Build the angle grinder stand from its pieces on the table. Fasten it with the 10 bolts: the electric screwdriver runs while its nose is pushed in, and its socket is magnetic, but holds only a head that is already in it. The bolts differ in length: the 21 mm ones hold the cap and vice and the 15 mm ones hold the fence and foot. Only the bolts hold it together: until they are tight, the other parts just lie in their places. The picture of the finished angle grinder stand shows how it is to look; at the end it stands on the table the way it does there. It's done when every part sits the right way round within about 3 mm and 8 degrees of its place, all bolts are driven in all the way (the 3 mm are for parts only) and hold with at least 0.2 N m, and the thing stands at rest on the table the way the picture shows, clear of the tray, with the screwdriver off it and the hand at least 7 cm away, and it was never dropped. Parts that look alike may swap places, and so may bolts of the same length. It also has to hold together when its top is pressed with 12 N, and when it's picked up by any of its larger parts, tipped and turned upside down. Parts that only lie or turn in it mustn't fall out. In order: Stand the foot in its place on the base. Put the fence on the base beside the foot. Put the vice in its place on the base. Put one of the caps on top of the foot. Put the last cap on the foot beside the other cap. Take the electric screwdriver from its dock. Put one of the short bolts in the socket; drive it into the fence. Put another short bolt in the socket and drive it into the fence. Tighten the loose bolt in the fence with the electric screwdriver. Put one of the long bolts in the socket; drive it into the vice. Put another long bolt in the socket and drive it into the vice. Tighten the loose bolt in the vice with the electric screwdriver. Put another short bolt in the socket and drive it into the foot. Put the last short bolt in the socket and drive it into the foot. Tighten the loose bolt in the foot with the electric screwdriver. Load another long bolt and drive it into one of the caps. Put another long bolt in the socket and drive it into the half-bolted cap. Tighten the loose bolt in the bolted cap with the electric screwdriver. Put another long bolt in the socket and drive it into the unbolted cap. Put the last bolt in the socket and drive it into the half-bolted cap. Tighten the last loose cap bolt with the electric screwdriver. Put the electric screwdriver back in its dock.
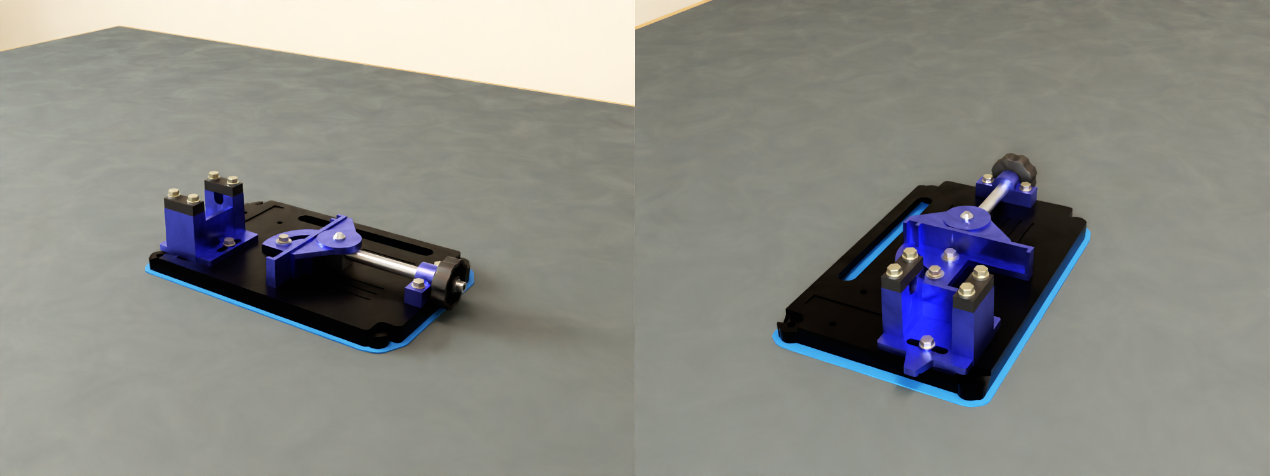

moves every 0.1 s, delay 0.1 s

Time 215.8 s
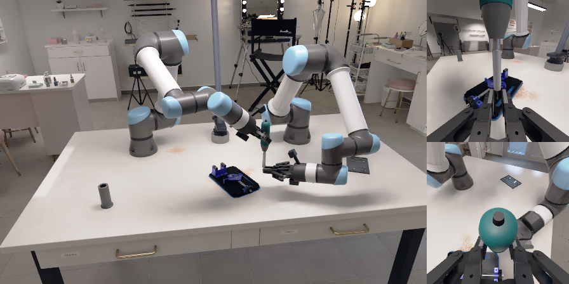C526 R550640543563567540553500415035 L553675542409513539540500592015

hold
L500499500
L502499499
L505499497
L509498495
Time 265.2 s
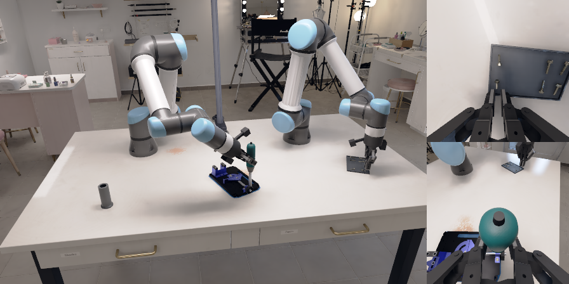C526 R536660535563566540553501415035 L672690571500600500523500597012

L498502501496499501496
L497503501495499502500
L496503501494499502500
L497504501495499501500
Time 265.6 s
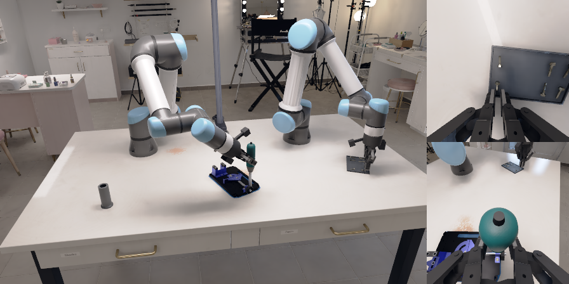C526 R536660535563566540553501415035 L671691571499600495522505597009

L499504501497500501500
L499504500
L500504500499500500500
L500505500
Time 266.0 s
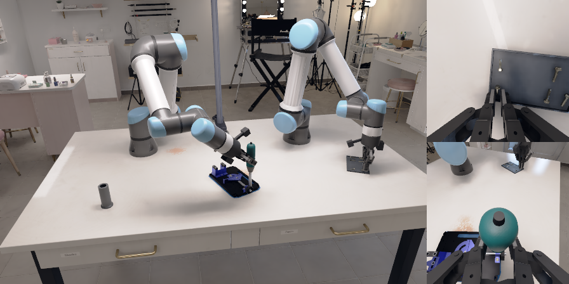C526 R536660535563566540553501415035 L670692571497599490522510597009

L500505500
R500499500500500500500 L500500500
hold
hold
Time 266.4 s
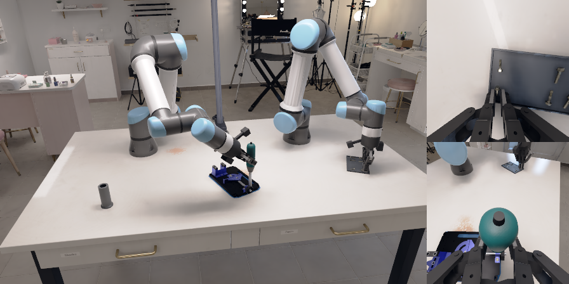C526 R536659535563566541553501415035 L670693571497599489522511597009

hold
R500502500
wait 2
L500500500501500500500
L500501500502501500500
L500501501502502499500
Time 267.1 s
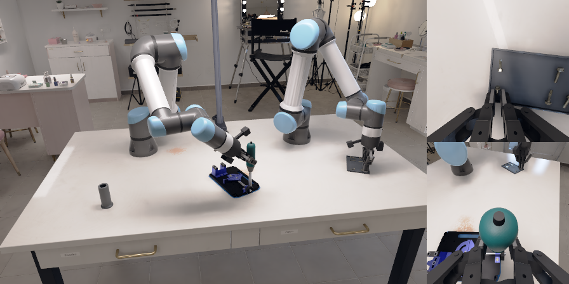C526 R536659535563566541553501415035 L670693571497599490522510597009

L501501501503503499500
L501501502503504499500
L501500502503504499500
L500501502504504499500
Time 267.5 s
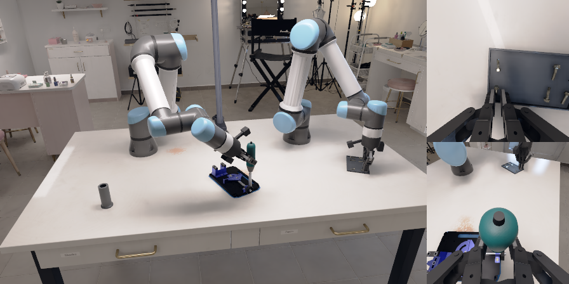C526 R536659535563566541553501415035 L671693572498600494527506596009

L501501501504504498500
L501501501503503498500
L500501500502502499500
L500501500
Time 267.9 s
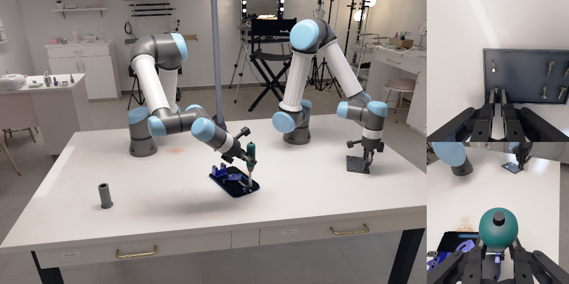C526 R536659535563566541553501415035 L671693572500600499531501595009

hold
L500502501500500500497
hold
hold
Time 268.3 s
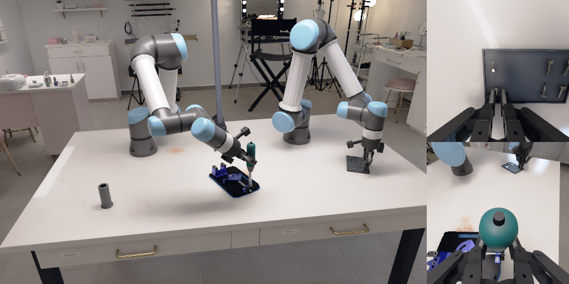C526 R536659535563566541553501415035 L671693572500600500532500595007

hold
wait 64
L500499500
L500495500
L498489499500500501500
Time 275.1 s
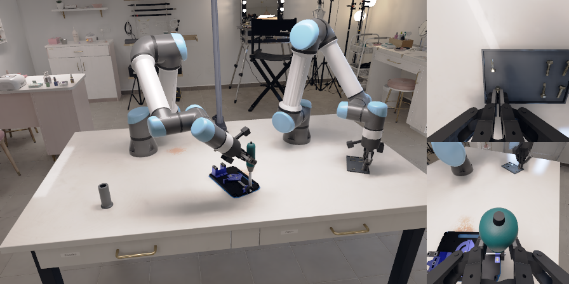C526 R536659535563566541553501415035 L671693572500600500532500595004

L492484498501500503500
L482484496503501506500
L471486493504501509500
L461490490505500513500
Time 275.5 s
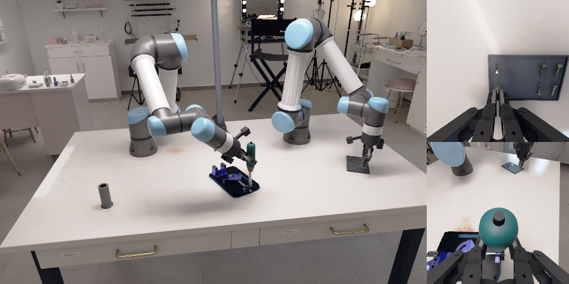C526 R536659535563566541553501415035 L667688571496600502533500595004

L455494489506500515500
L452495489507501516500
L450493489507501517500
L451493488507501517500
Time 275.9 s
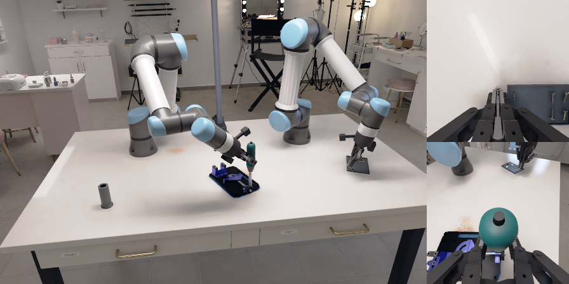C526 R536659535563566541553501415035 L646684565473596511534499594004

L451494487507501517500
L451495487507500517500
L450496487507500518500
L450496488507501518500
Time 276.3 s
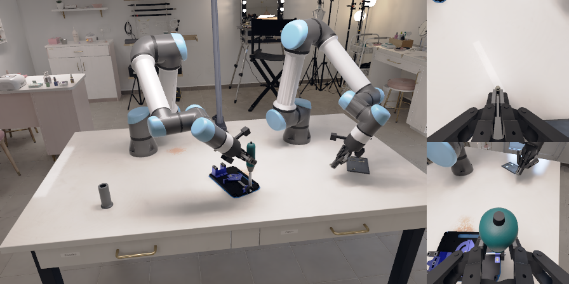C526 R536659535563566541553501415035 L625681559452585520535498594004

L450495488507501518500
R500500500 L452494487507500517500
R500496500 L451495487507500517500
R500488500 L451496487507500517500
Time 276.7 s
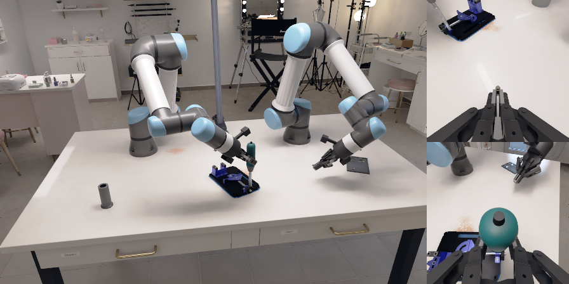C526 R536659535563566541553501415035 L604679553433569528537498593004

R500478500 L452496487507500517500
R502469501 L451495487507500518500
R506464503 L452494488507500518500
R511460506499500500500 L453494488507500517500
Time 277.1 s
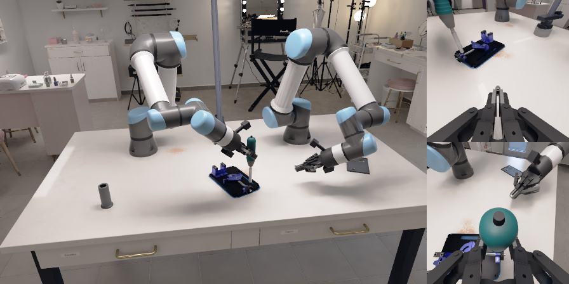C526 R537649536563566540553501415035 L583677547419548535539498592004

R516459508 L452495488507500517500
R518464509499500500500 L455496490506500515500
R517473509 L459497493505499513500
R516485508 L466499497504499510500
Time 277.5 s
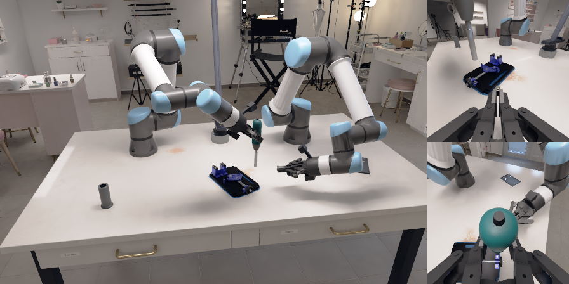C526 R543633540563567539553500415035 L563674542412526539540499592004

R514498507 L475501501502499506500
R511506506500500500500 L483501503501500503500
R508507505 L490501503
R506506503
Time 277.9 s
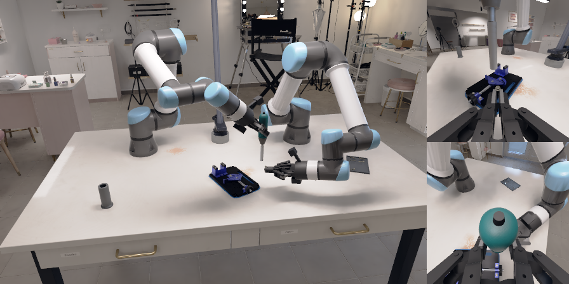C526 R549632543563568539553500415035 L553674542410518539540500592004

R504504502 L499500500
hold
R500500500
hold
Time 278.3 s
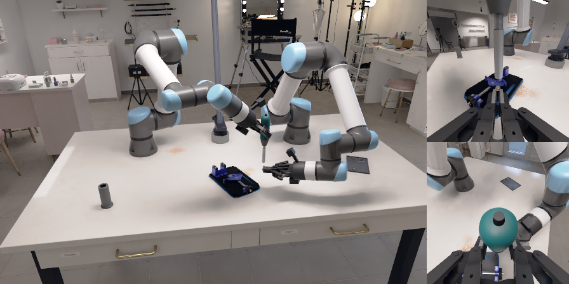C526 R550634543563567539553500415035 L553674542410518539540500592004

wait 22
R501502499
R501504499
R500507499
R500508499
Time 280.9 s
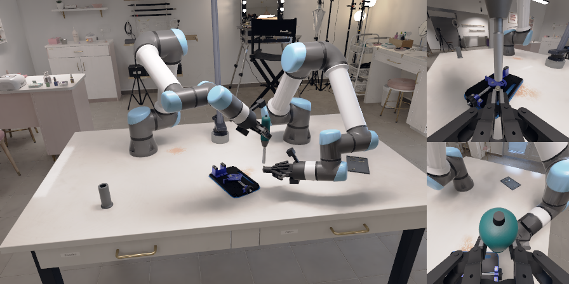C526 R550635543563568539553500415035 L553674542410518539540500592004

R500507499
R500505500
R500503500
R500503500
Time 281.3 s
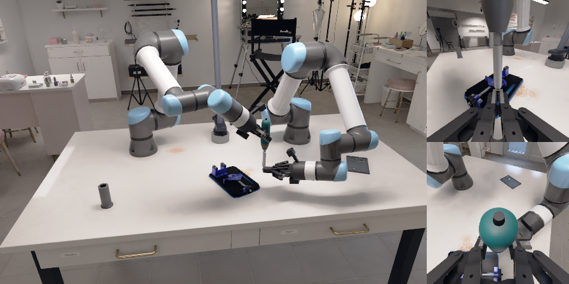C526 R550639543563567539553500415035 L553675542410518539540500592004

R500504500
R500505500
R500505500
R500505500
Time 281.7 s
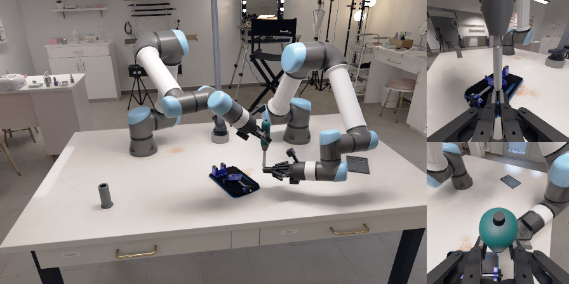C526 R550640543563567539553500415035 L553675542410518539540500592004

hold
hold
R500501500
R500498500
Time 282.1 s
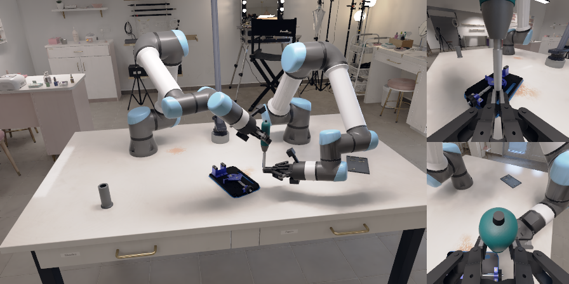C526 R550640543563567539553500415035 L553675542410519539540500592004

R500498499
R500498499
hold
R500499500
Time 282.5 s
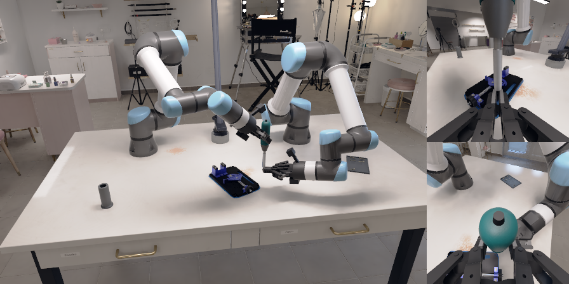C526 R550639543563567539553500415035 L553674542410518539540500592004

hold
hold
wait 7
L500500500500500500508
hold
